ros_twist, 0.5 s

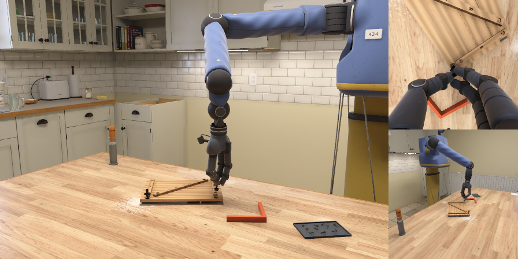R 752 -463 98, -8 -4 -100, -100 6 7, 0, tips 0 -10 176, 15 11 178, -15 4 176. Base. Camera 1839 131 523, -83 -53 -19, -54 84 0

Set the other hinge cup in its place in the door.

twist: {linear: {x: -0.001, y: -0.004, z: -0.020}, angular: {x: 0.00, y: 0.00, z: 0.00}}
gripper: {position: 0.000}
thumb: {thumb_x: 0.000, thumb_y: 0.000, thumb_z: 0.000}
index: {index_x: 0.000, index_y: 0.000, index_z: 0.000}
middle: {middle_x: 0.000, middle_y: 0.000, middle_z: 0.000}
cmd_vel: {linear: {x: 0.000, y: 0.000}, angular: {z: 0.000}}
